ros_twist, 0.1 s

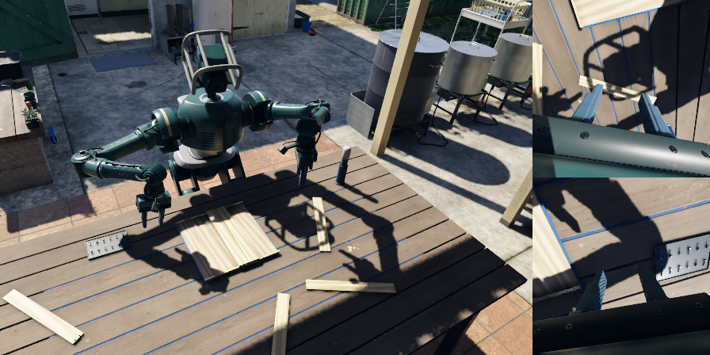R 361 -375 97, 1 -16 -99, 0 -99 16, 47. L 521 140 251, 1 0 -100, -91 42 -1, 55. Base. Camera 1411 -557 1104, -67 42 -61, 48 87 6

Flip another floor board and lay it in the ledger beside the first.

right_twist: {linear: {x: 0.000, y: 0.000, z: 0.000}, angular: {x: 0.00, y: 0.00, z: 0.00}}
right_gripper: {position: 0.047}
left_twist: {linear: {x: 0.000, y: 0.000, z: 0.000}, angular: {x: 0.00, y: 0.00, z: 0.00}}
left_gripper: {position: 0.054}
cmd_vel: {linear: {x: -0.001, y: -0.173}, angular: {z: 0.00}}
